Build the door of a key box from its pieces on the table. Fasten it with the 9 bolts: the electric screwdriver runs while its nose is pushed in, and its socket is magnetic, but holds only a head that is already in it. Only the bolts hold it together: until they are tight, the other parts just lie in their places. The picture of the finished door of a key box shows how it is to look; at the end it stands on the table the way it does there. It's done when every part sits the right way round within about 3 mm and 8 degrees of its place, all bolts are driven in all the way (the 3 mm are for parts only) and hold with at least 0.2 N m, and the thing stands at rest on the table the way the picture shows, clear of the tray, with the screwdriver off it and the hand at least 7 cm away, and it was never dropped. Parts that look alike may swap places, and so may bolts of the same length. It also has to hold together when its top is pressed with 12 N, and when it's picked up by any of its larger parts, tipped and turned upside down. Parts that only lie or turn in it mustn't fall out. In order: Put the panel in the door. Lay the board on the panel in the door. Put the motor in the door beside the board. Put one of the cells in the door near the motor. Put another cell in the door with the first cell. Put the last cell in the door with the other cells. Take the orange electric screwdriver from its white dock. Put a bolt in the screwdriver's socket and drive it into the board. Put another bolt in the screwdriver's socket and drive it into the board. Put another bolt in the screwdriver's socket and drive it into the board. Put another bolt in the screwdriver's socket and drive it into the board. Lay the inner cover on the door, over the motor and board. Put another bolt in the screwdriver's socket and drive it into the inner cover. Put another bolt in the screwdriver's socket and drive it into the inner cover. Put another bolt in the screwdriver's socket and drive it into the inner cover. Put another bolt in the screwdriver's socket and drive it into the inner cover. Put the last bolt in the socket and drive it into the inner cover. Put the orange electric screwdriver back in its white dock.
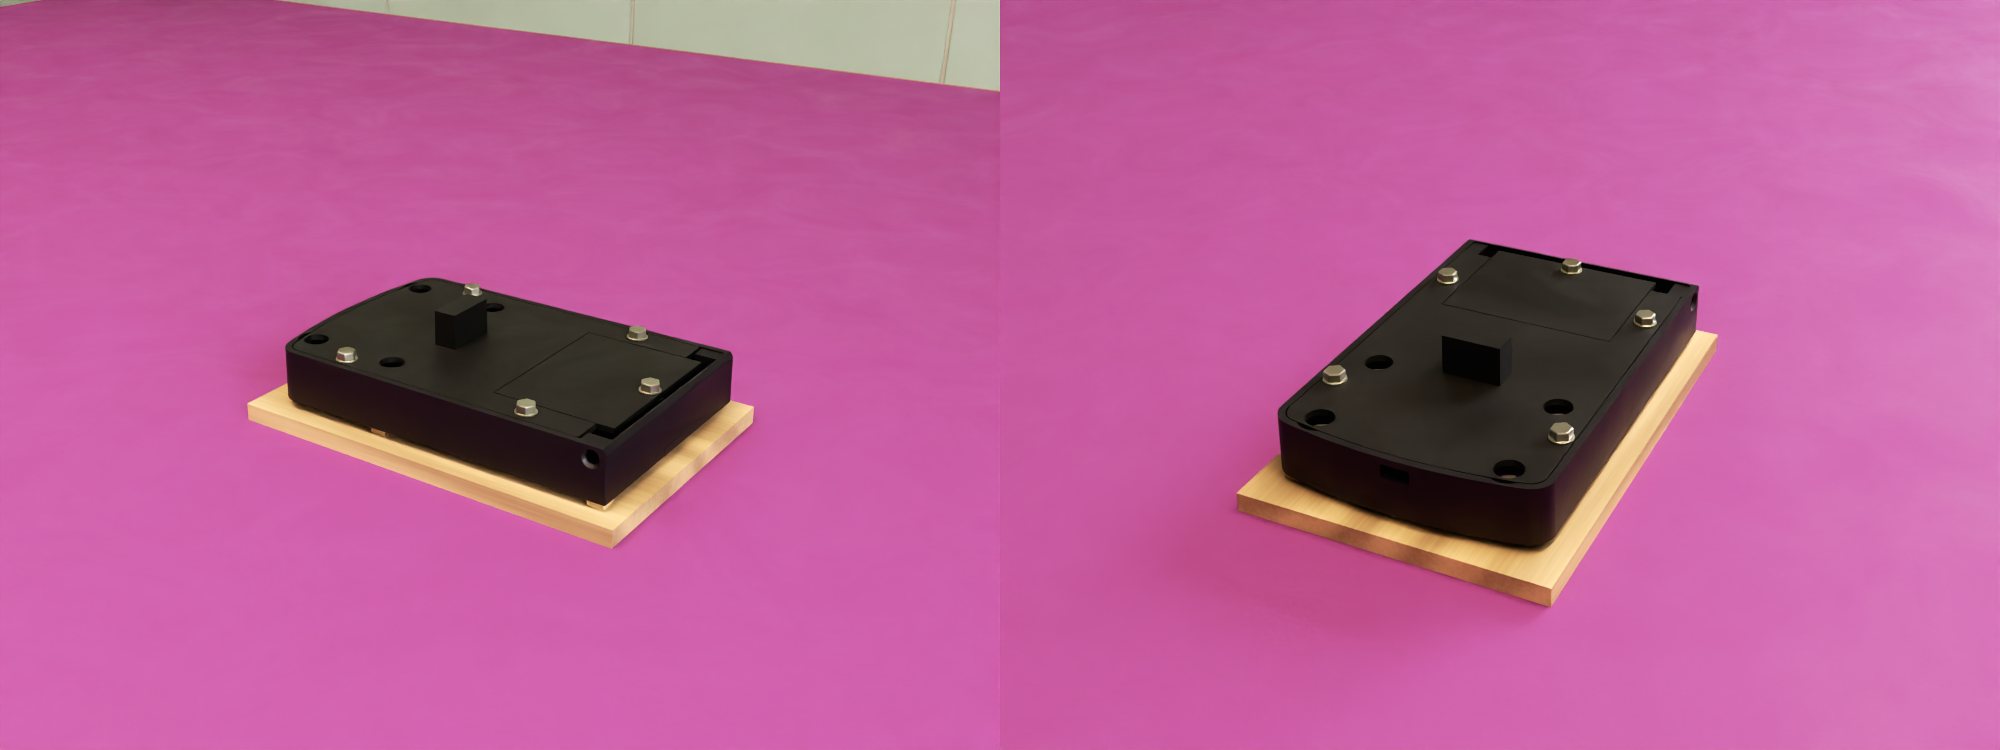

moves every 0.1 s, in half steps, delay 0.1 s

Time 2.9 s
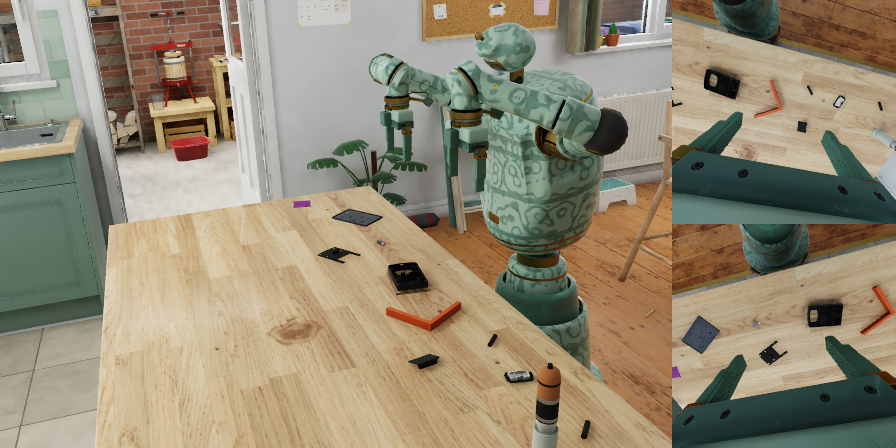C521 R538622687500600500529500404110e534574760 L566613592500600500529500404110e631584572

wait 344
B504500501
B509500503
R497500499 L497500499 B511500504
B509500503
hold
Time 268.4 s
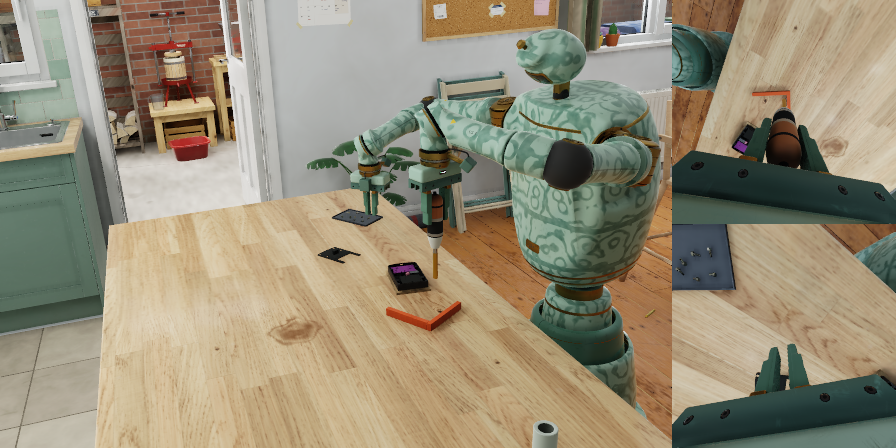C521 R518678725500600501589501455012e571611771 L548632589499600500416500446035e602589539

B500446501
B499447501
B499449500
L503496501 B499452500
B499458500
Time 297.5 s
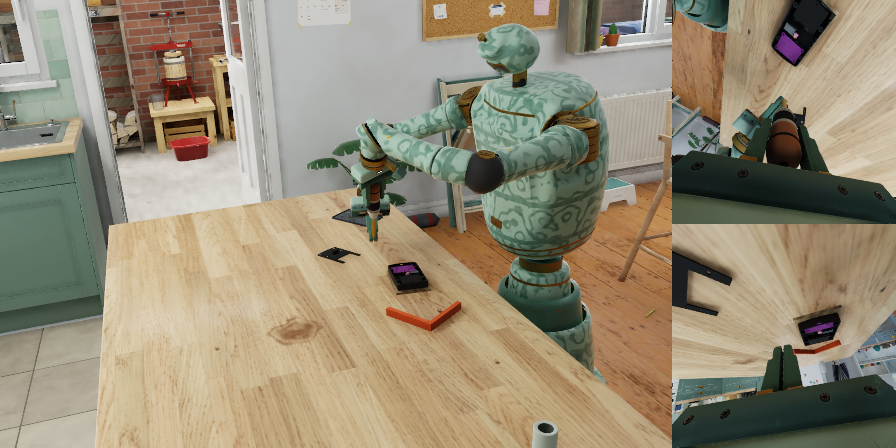C521 R518680677503568427600501504002e539635785 L518644660498591542416521451035e576608595

L503498501
L504500503
L501500502
L501498502
L501498502
hold
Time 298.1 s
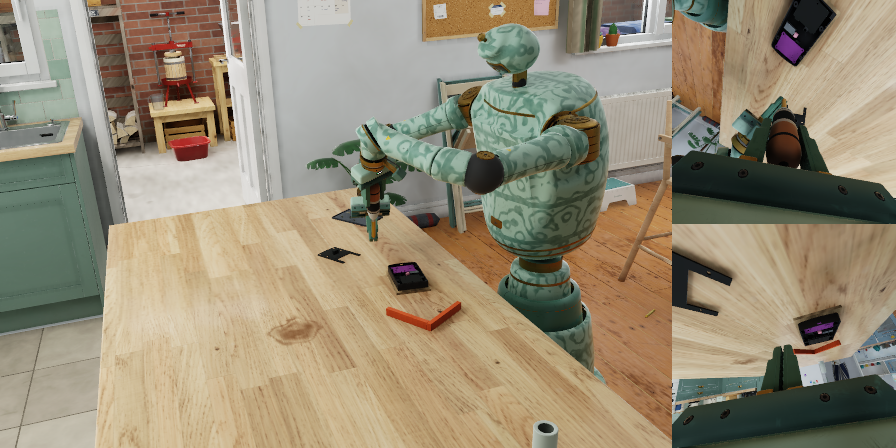C521 R518680677503568427600500504002e539635785 L518645660498591542416521451035e576609595

L503500501
hold
L502496499
hold
hold
hold
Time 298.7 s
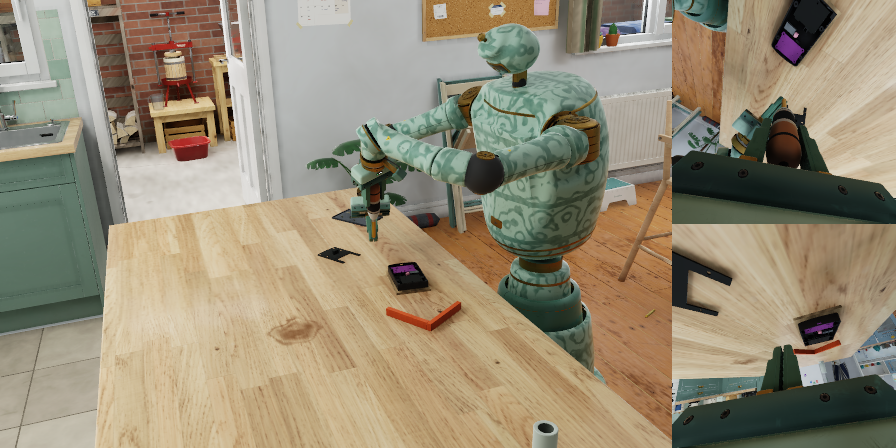C521 R518680677503568427600501504002e539635785 L518645660498591542416521451035e576609595

hold
hold
hold
hold
hold
L502496499
hold
hold
R501498502 L500498500
L501500502
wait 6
L502504504
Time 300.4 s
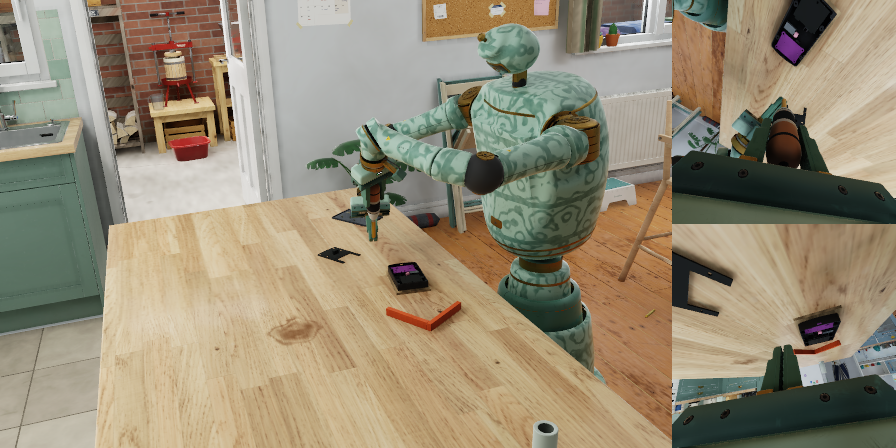C521 R518680677503569427600500504002e539634785 L518645660498591542416521451035e576609595

L503508505
L501510506
L501510506
L503510505
hold
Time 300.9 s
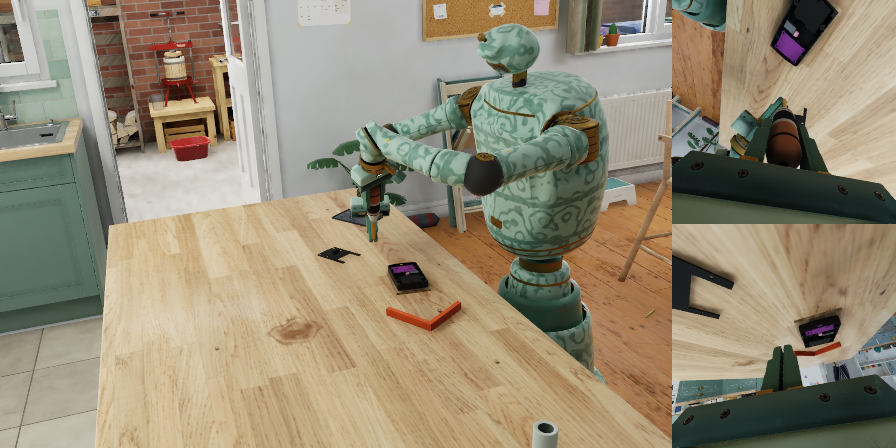C521 R518681678503569428600500504002e539634785 L518647661498591542416522451035e576610595

hold
hold
L502498499
L502494499
hold
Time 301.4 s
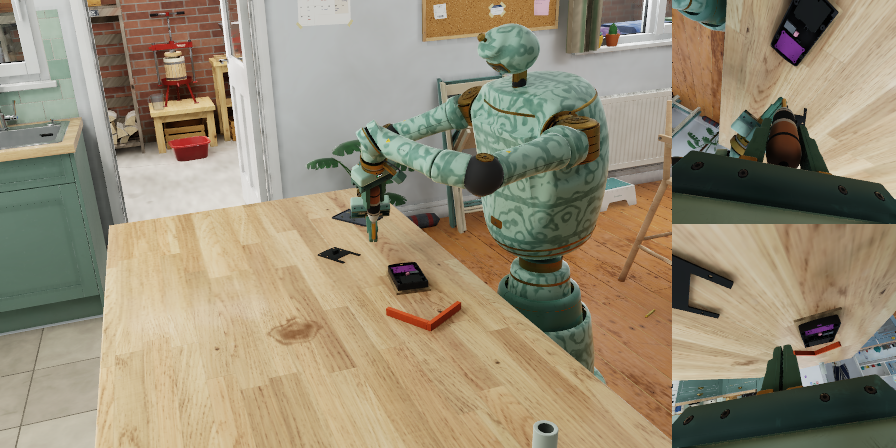C521 R518681678503569428600500504001e539634785 L518647661498590543416521451035e576610595

L503498501
L503500501
hold
R502496499
R502498499498500501514
R502498499498500501506
hold
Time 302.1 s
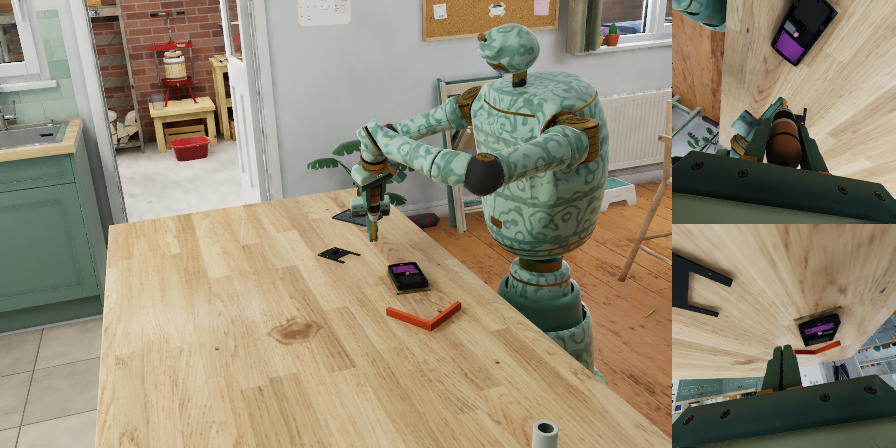C521 R518681677503569427600501504002e539635785 L518646661498591542416521451035e576610595

hold
R500498500500500500506 L502494499
L501490497
R503500501 L500488496
L502486495
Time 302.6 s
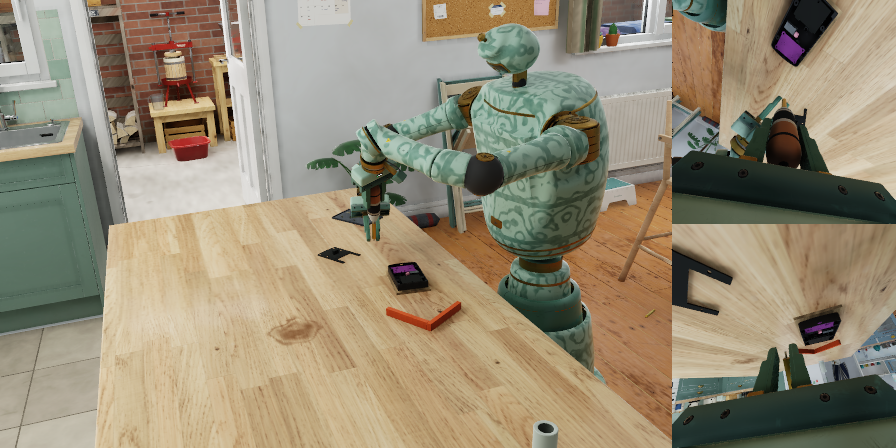C521 R518680677502568427600501504015e539635785 L518646661498591542416521451035e576610595

L503488496
L502492499
hold
hold
hold
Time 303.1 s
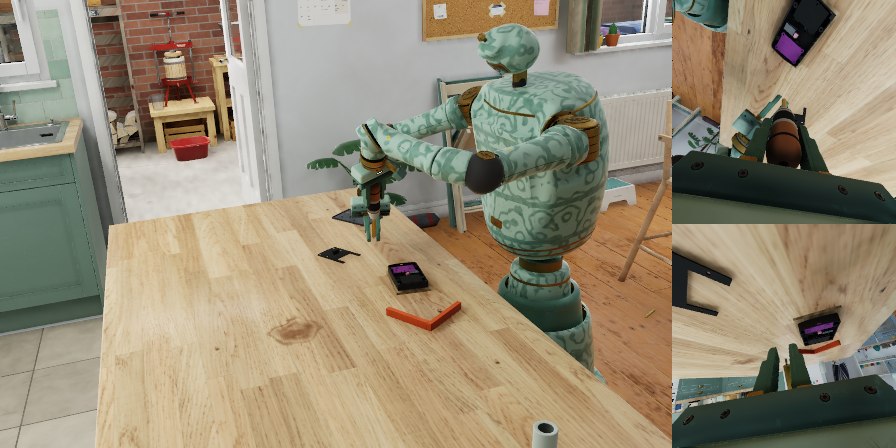C521 R518681677503568427600501504015e539635785 L518645660498591542416521451035e576609595

hold
hold
hold
hold
hold
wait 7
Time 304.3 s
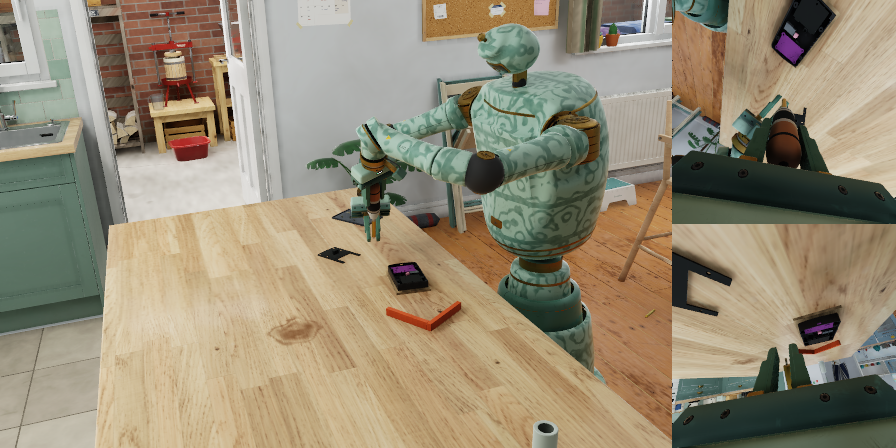C521 R518681677503568427600501504015e539635785 L518645660498591542416521451035e576609595

hold
hold
hold
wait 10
R500494504 L502492499
R499488512 L502482499
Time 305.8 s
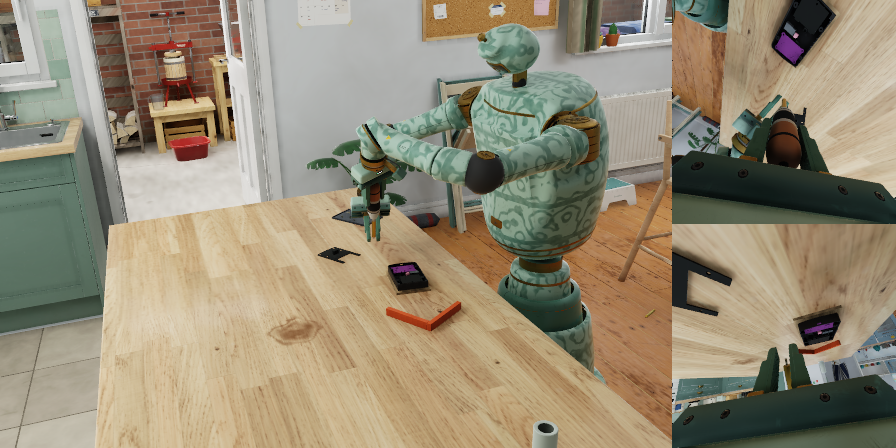C521 R518680677503568427600501504015e539635785 L518644660498591542416521451035e576609595

R501480529503500501500 L507480496494500501500
R498474550506496504500 L518490491482500500500
R495480574516492510500 L527502486473500500500
R490498595529486517500 L532514484470500499500
R486510606535482520500 L534520483468500498500
